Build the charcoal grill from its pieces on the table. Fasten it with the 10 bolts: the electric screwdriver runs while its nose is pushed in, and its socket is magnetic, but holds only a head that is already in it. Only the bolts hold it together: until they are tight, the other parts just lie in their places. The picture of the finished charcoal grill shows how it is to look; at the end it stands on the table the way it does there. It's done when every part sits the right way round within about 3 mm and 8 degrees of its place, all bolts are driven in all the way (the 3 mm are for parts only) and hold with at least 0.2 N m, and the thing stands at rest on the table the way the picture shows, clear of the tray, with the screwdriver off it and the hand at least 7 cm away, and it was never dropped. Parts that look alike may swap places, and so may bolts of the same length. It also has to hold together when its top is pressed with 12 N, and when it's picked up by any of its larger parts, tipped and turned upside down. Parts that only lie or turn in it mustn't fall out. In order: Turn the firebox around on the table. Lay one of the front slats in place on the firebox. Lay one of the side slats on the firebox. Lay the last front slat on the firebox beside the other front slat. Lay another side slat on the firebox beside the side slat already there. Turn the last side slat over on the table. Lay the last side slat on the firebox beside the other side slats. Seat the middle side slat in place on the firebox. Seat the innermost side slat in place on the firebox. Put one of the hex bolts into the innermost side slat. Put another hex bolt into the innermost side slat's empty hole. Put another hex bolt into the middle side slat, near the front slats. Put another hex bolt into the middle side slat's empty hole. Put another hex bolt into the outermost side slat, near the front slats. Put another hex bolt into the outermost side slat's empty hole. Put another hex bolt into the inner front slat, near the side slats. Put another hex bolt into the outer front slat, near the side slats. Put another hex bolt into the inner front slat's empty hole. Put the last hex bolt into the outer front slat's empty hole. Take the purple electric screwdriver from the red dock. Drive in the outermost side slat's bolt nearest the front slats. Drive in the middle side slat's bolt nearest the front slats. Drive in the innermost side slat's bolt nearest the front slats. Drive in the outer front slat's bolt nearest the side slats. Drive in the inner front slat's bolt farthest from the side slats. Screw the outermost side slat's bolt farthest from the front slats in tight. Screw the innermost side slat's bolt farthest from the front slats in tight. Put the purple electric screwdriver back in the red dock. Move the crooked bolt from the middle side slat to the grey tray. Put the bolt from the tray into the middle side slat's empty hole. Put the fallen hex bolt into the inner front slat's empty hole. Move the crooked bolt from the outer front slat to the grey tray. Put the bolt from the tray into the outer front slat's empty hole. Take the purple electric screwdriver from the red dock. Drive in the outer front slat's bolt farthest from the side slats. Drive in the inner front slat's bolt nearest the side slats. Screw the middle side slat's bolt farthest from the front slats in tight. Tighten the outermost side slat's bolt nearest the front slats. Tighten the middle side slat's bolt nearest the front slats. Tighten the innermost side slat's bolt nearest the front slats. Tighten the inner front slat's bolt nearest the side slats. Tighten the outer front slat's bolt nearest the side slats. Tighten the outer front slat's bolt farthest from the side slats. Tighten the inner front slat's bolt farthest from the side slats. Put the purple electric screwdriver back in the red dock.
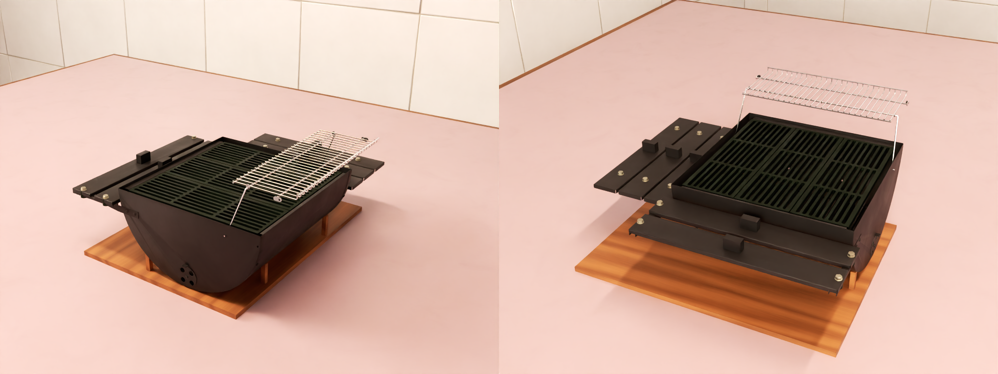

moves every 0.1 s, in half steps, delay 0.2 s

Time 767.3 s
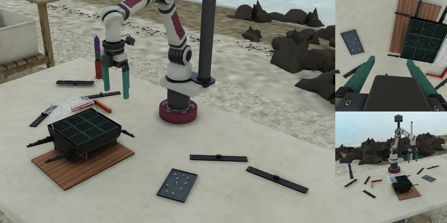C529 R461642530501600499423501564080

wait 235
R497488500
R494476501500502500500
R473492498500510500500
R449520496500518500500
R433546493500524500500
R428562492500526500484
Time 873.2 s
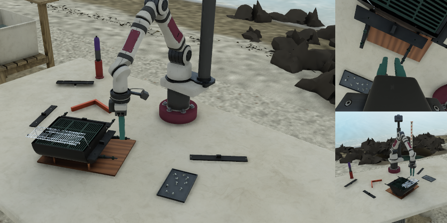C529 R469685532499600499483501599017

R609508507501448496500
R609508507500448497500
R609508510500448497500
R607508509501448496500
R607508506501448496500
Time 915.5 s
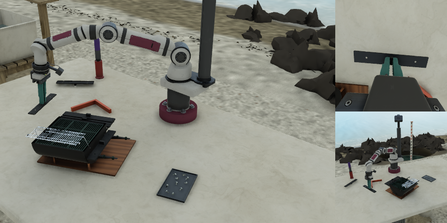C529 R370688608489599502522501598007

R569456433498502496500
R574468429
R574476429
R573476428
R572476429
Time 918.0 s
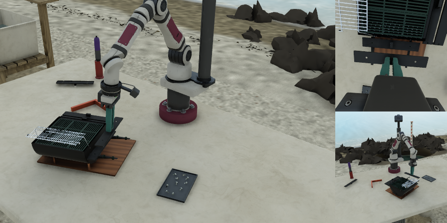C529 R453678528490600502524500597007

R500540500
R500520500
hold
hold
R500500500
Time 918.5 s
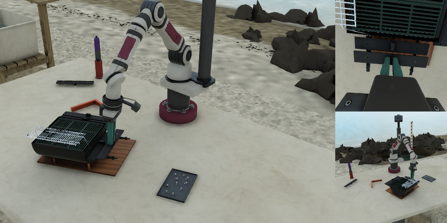C529 R453689527490599501524501597007

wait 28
R500502500
hold
R500504500
R500506500
R500506500
R500506500
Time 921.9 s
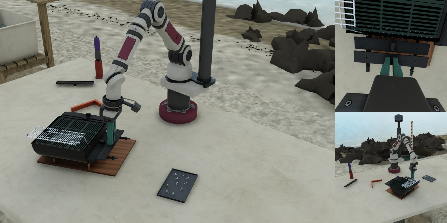C529 R453690527490599501524501597007

R501508498
R500506497
hold
R500500500
R499500502
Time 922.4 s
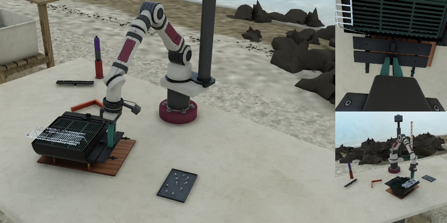C529 R453691527490599501524501597007

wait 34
R500500500500500500514
R500500500500500500510
hold
hold
hold
hold
hold
hold
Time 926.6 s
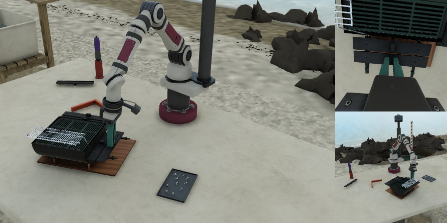C529 R453691527490599501524501597017

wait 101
R500492500
R500474500
R492456504500504497500
R476438514498512493500
R456440528493520486500
R434462542491530480500
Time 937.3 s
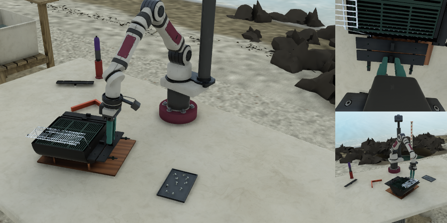C529 R452684528491600501526501597017

R422486553488538477529
R420500561487540479500
R421506567485540480500
R424506569484542482500
R427506572483542483500
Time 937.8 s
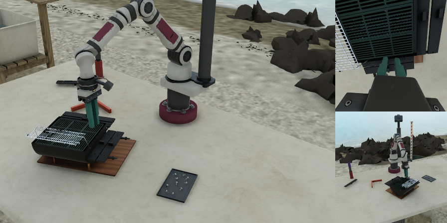C529 R433677541509599490554503584029

R432506576483542486500
R435508578482542487500
R437506583479544491500
R440506585481544492500
R446506587481544495500
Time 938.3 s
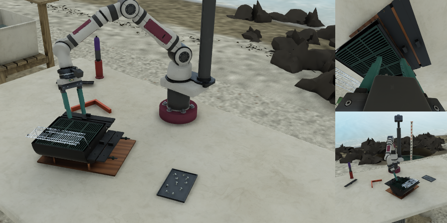C529 R414679560516593468583505556046

R449506590481544495500
R453504594481546497500
R456504596483546499500
R461506600483546499500
R464506600484546500500
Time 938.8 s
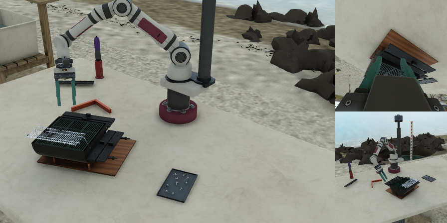C529 R400680585503585447598507517046

R470506602485546503500
R474506603485546503500
R478506604486548504500
R483504608488548505500
R489504610488548505500
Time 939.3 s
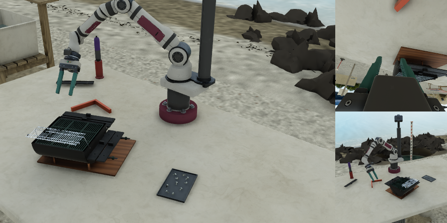C529 R391681612478575438596507474046

R493506611488548505500
R499506611491550505500
R504506610491550505500
R510506610492550506500
R514506608493548505500
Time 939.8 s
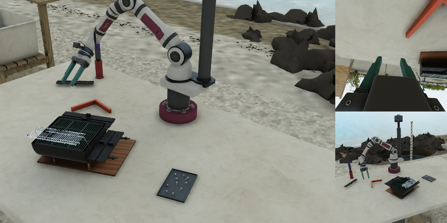C529 R389682642447566446575505434046

R520506608495548506500
R527506605495550506500
R533506608496550505500
R535508608497550503500
R541516604497550503500
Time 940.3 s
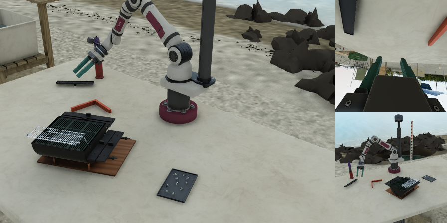C529 R395684672425559471538503407046

R540532590497544503500
R528550563499532502500
R515556536500518500500
R504548514500508500500
R502532501
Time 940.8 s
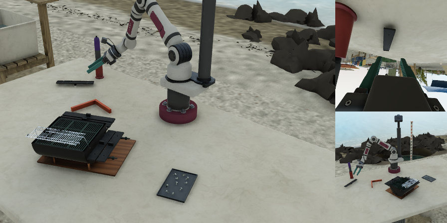C529 R404692694417556498502500400046

R500514497
hold
hold
hold
hold
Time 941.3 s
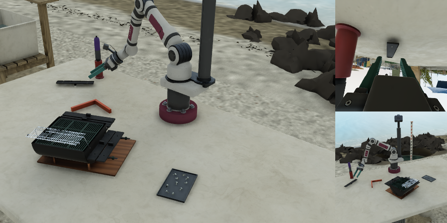C529 R404697695417556500500500400046

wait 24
R500508500
R500518500500502500500
R500528500
R500536500500502500500
R502534501
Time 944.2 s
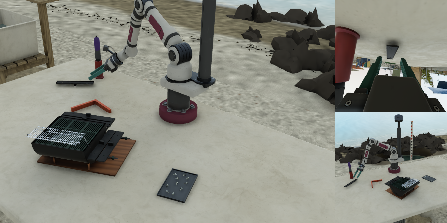C529 R404700695417556500500500400046

R500524500
R500514500
hold
hold
R500500500500500500460
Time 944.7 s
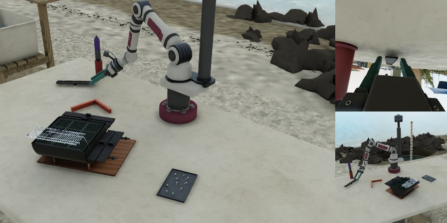C529 R404706695417556501499500400046

R500500500500500500460
R500500500500500500460
R500500500500500500461
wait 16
R500486500503498500500
R500468500507494501500
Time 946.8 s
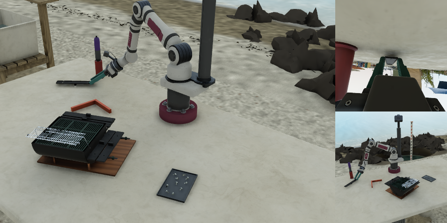C529 R404706695417556501499500400029

R499454494523482504500
R499448492540466508500
R497450487551454511500
R499458486555452512500
R500466487557452513500
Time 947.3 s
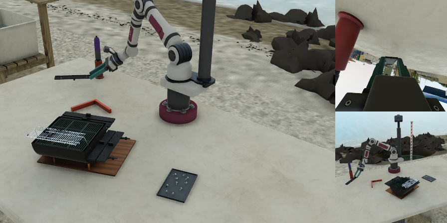C529 R404695693415553497520527406029

R499472489557452513500
R499476489558454515500
R499478489557454516500
R499480489557454516500
R499480489558456517500
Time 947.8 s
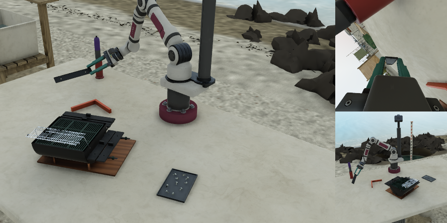C529 R403687690412546485547572449029

R499480492560456519500
R499480492558456517500
R499480492558456517500
R499478492557456519500
R499476492559456520500
